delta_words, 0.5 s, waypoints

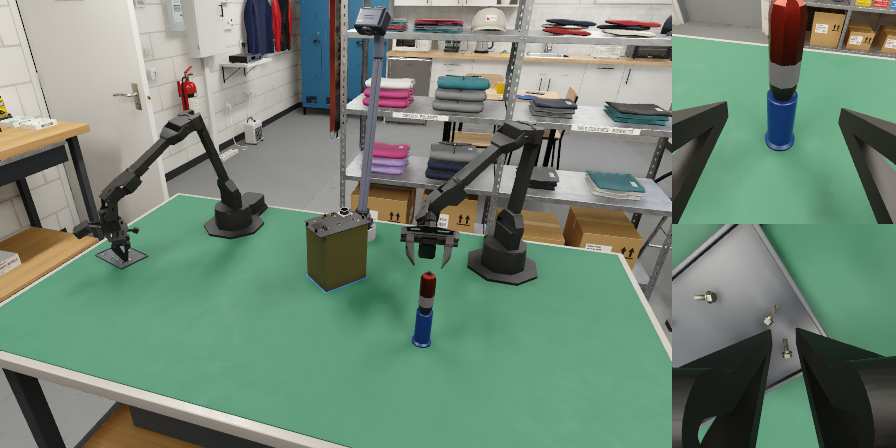R -664 724 1189, 0 100 2, 43 1 -90, 14. L 233 589 942, -18 34 -92, -98 0 19, 66. Camera 1507, 0 45 89, 100 0 0

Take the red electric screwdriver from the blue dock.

R right 0 L left 21 down 17 near 73 ccw 12 tipright 1
